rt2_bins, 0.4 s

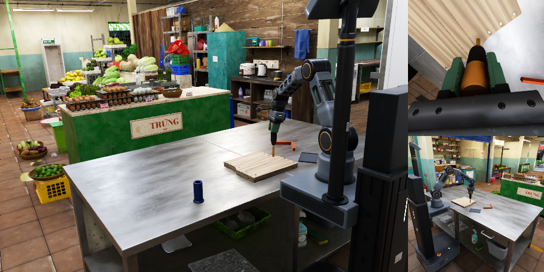R 530 -109 945, 8 18 -98, 91 -42 0, 32. Base. Camera -700 1111 1415, 81 -51 -28, -54 -84 -4

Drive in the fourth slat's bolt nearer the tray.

0 127 128 128 128 128 128 255 128 128 128
